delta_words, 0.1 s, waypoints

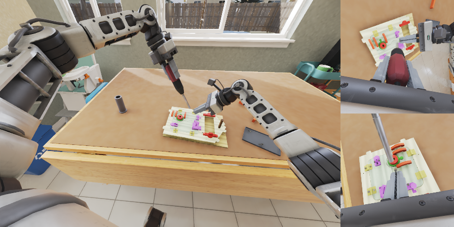R 129 366 426, -67 71 23, 33 0 94, 2. L 15 203 461, 47 87 -16, 61 -44 -66, 34. Base. Head 20 42. Camera 456, 0 67 74, 100 0 0

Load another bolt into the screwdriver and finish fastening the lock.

R left 5 down 9 tipaway 0 close 2 L right 1 down 8 near 2 tipaway 0 close 34 B500500500 E499500
